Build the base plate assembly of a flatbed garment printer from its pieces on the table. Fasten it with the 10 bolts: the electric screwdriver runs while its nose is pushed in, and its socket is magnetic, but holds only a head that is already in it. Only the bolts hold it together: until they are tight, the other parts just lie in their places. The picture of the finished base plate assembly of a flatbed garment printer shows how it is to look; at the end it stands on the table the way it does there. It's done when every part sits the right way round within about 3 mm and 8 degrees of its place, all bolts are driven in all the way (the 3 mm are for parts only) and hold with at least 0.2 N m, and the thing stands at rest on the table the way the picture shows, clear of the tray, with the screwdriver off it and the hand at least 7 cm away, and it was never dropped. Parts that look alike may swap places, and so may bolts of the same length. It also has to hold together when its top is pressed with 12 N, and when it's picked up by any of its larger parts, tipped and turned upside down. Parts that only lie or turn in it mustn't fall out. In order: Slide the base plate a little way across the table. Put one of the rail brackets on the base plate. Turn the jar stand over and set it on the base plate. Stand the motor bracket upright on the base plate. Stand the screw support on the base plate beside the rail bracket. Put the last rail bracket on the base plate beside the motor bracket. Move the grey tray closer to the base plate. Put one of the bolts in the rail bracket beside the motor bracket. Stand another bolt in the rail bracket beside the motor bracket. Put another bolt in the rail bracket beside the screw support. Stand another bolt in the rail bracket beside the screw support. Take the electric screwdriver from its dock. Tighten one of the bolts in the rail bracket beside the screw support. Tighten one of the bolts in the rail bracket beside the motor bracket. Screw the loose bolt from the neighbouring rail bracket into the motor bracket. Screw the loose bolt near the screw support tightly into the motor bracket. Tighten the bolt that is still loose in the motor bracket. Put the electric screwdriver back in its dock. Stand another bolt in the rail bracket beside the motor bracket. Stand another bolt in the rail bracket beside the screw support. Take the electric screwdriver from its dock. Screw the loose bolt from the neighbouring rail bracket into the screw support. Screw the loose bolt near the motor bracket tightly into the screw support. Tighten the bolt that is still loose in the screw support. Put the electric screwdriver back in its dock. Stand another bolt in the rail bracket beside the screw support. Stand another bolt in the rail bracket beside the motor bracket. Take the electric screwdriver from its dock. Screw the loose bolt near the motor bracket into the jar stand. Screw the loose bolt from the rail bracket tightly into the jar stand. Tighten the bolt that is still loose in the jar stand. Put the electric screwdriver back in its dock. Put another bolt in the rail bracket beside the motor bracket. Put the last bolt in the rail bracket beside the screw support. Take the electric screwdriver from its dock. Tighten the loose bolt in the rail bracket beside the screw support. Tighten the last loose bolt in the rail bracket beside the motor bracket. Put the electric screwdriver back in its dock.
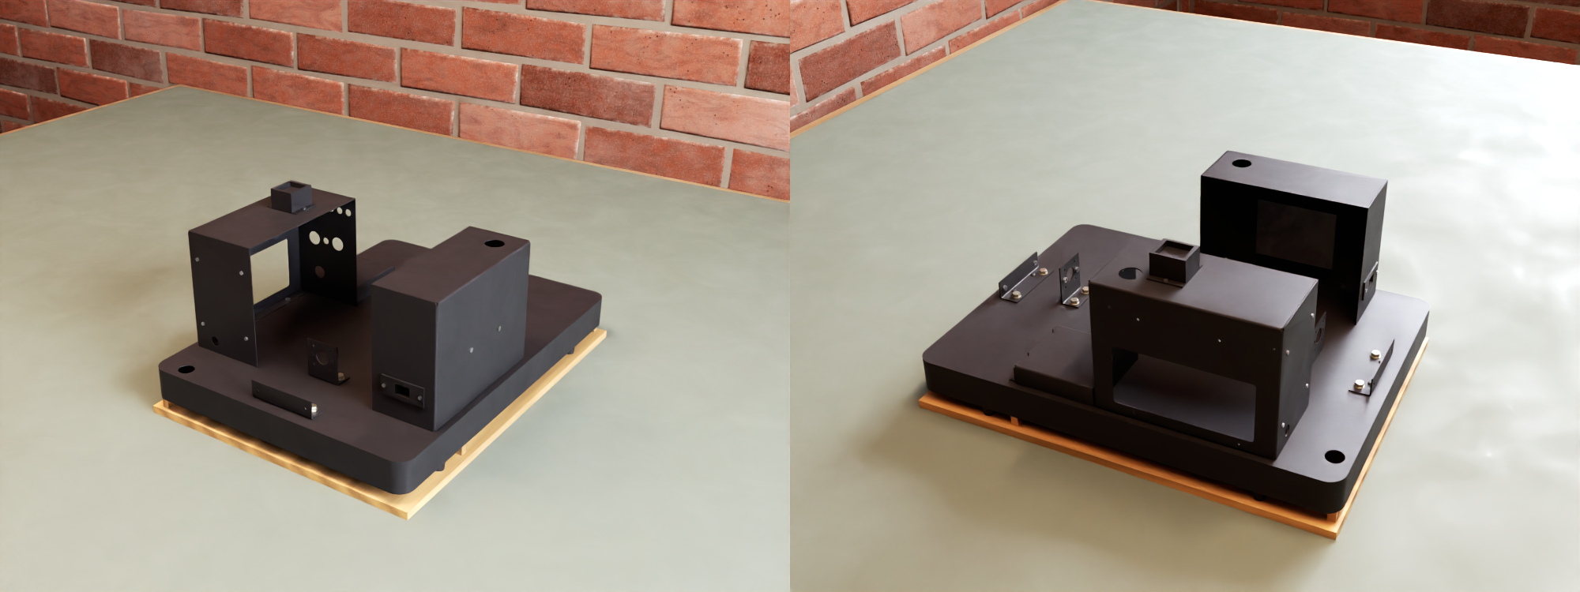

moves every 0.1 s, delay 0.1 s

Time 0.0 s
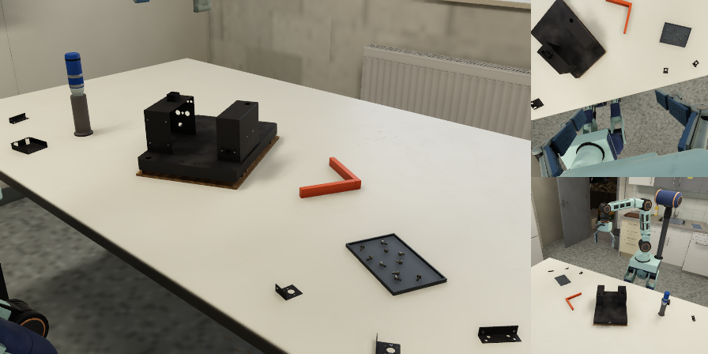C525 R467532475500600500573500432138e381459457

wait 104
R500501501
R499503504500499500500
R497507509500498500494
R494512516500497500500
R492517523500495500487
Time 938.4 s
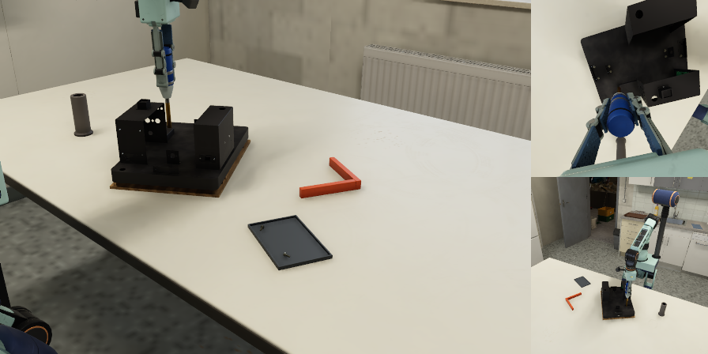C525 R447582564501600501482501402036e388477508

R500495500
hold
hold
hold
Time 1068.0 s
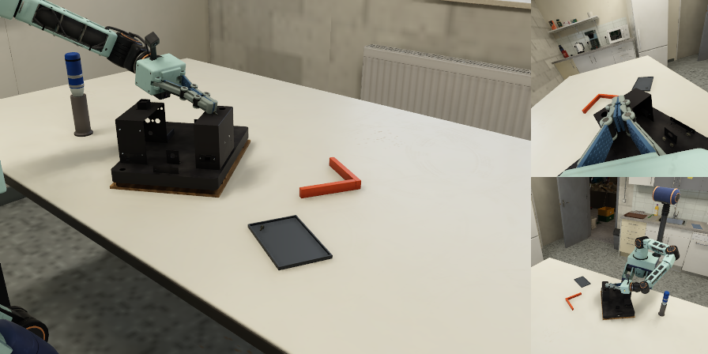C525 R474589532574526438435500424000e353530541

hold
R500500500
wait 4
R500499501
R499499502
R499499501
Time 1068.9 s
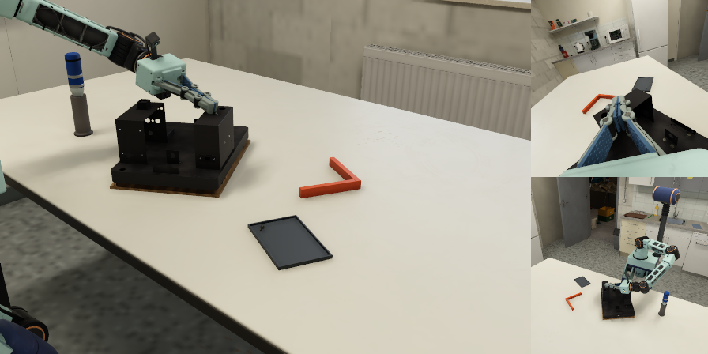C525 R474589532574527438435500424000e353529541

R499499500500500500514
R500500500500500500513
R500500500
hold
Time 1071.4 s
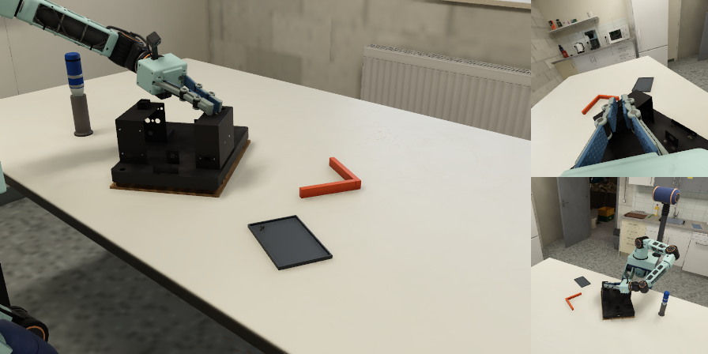C525 R475590531574526438435500424013e353530541

hold
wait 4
R500501500500500500494
R500501500500500500494
R500501500501500500494
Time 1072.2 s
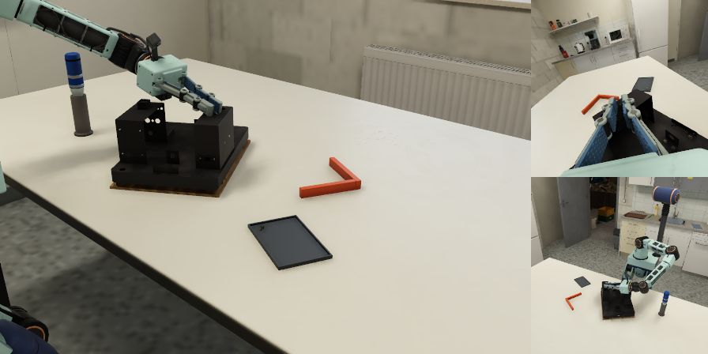C525 R475590531574526438435500424006e353530541

hold
hold
hold
hold
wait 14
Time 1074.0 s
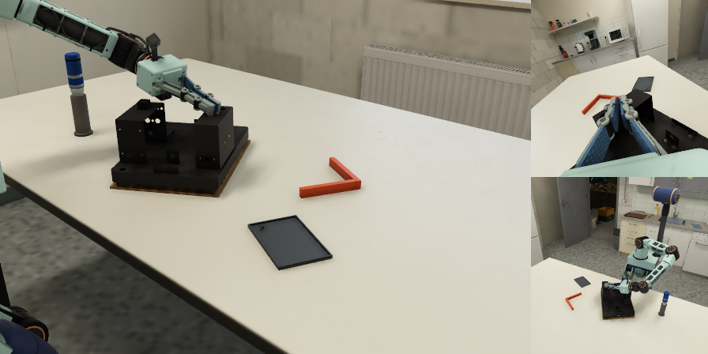C525 R475590531574526438435501424006e353530541

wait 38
R500500500500500501500
R500499500
R500496500502500502500
R500493499505500505500
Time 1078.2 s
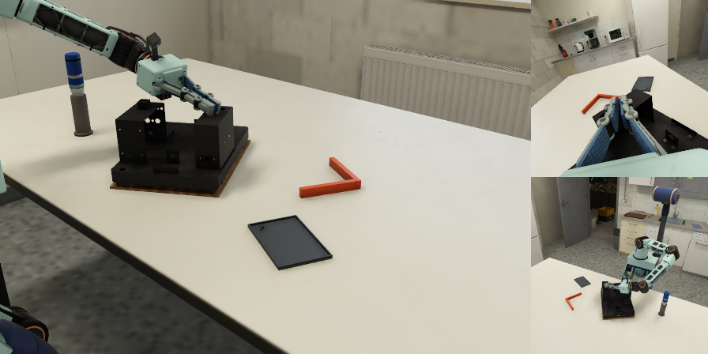C525 R475589531573528438436500424006e353528540

R501492498507500509500
R502493498511500513500
R503494498514500516500
R503494497516500519500
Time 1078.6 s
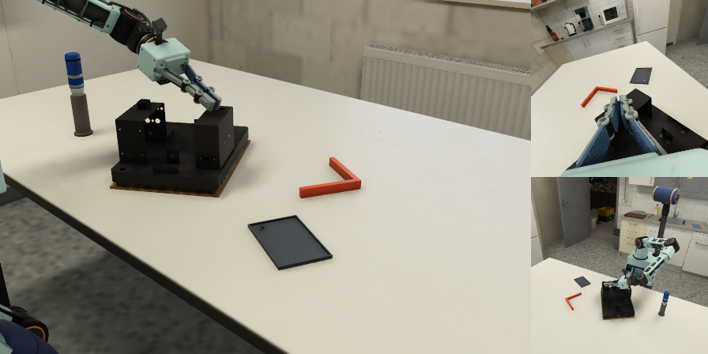C525 R475586530566550445436500423006e359509536

R503495497516498519500
R502495497514493517500
R499496497511487516500
R496497496509480514500
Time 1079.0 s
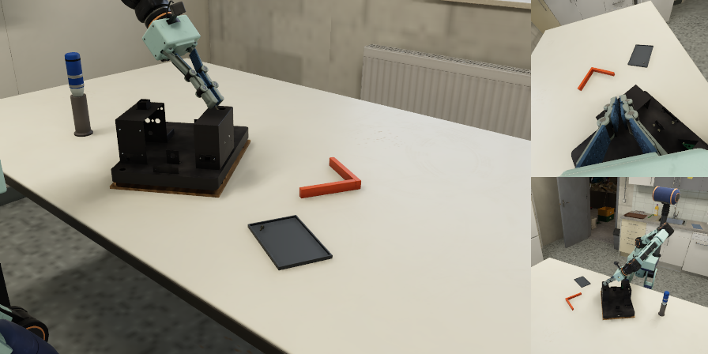C525 R476584529554576464444500417006e371485522

R495498496507474512500
R493499497504470511500
R493500497503468512500
R493501497502468512500
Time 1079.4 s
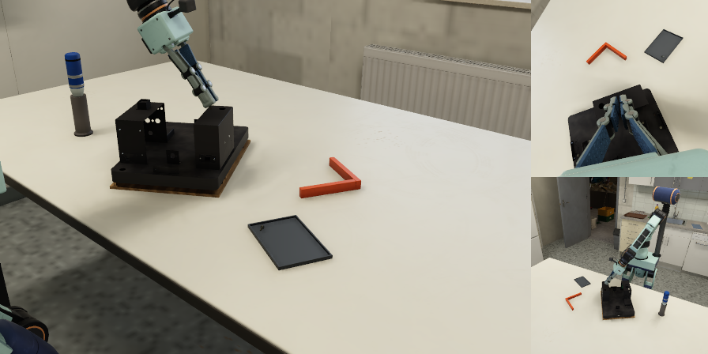C525 R473584527549587493485500401006e380466501

R493500498500468511500
R493499498499467511500
R493499499498467511500e525495462
R493499499496467511500
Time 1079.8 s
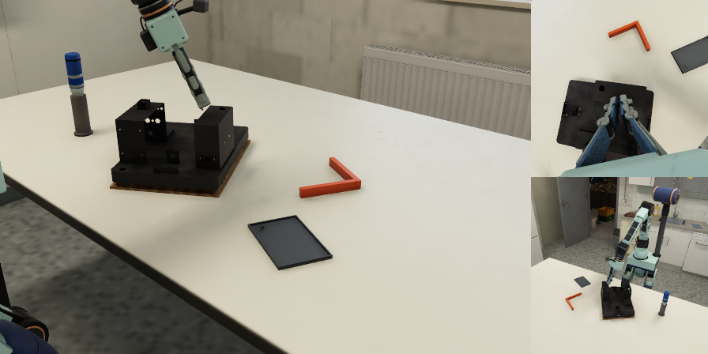C525 R470583526533594511533500406006e392460482

R491500500495466511500
R492501500494467510500
R492502499493466509500
R491501500492467508500
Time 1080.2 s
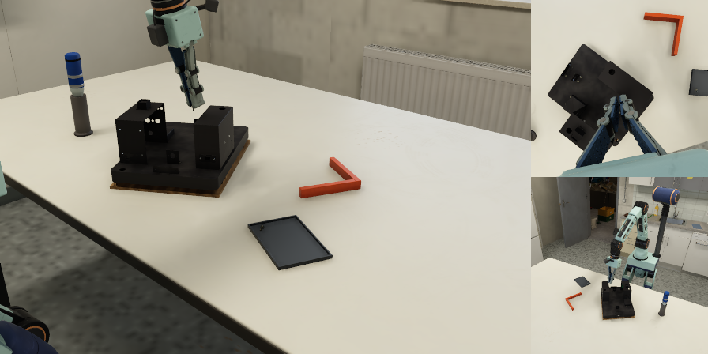C525 R467583526512598514575500434006e400461477

R491502500491468506500
R492507500491471504495
R492513500492476503500
R501499500501502500500
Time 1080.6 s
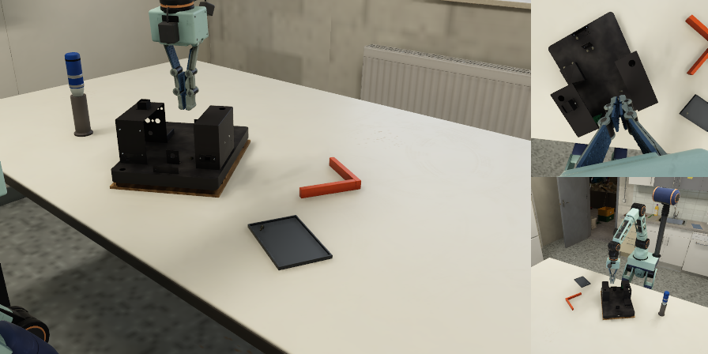C525 R463586526501600503596500472000e406465480

hold
hold
hold
hold
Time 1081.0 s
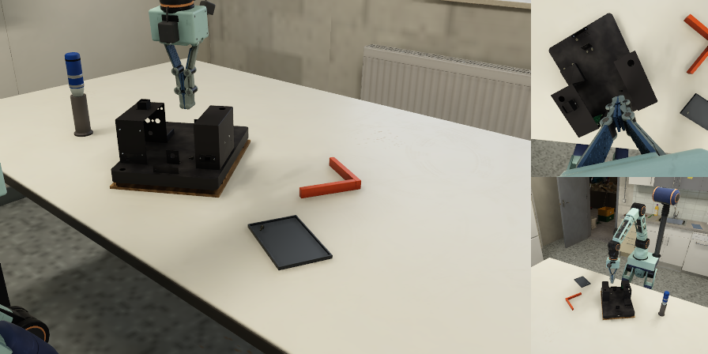C525 R464585526503600507593500462000e404464479

hold
hold
hold
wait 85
R499501501499497500500
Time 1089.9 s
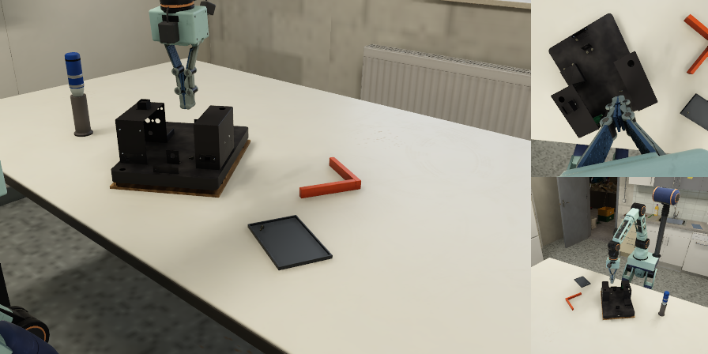C525 R464584526503600507593500462000e404464479

R499501503499493500514
R498503505498489500507
R497504506498484500508
R496506507497480501500
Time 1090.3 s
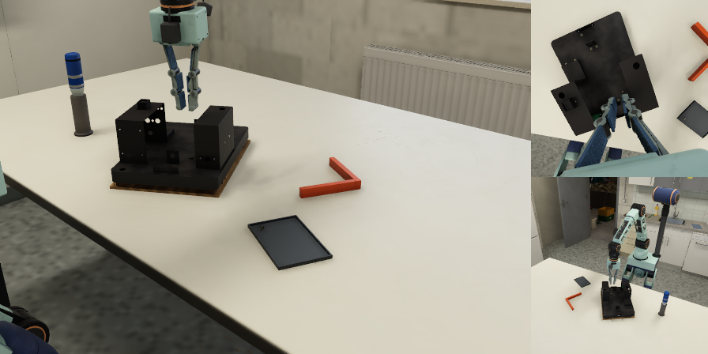C525 R463586528502600505598499478003e406465480

R496508507497479501509
R496513507497482500500
R497515505498487500500
R499519503499492500500
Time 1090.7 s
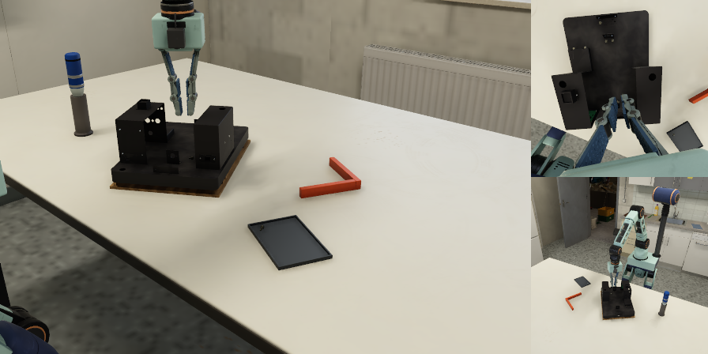C525 R461591530500600500600500505012e409468483

R501522501
R500522500500499500500
R499518500
R499513499
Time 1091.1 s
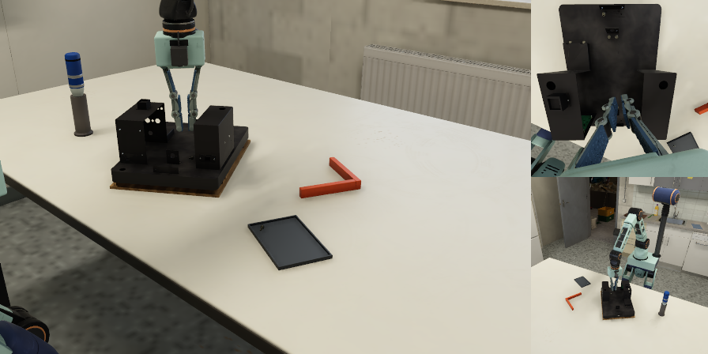C525 R461600531500600500600500508012e413471487

R500508499
hold
R500501500
hold
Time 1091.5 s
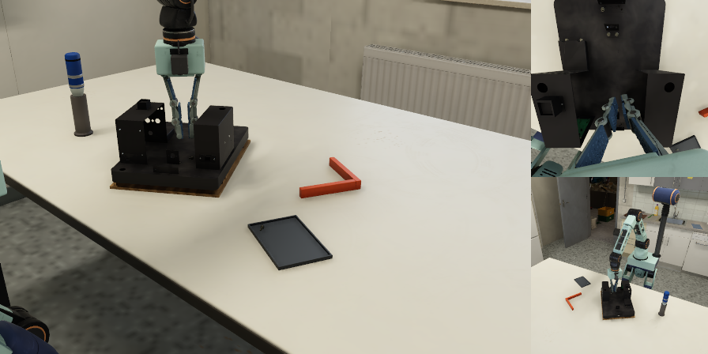C525 R461602531500600500600500508012e414472487

R500500500
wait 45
R500500500500498500500
R500500499500495500500
R500501499500490500500
R500501499500485500500
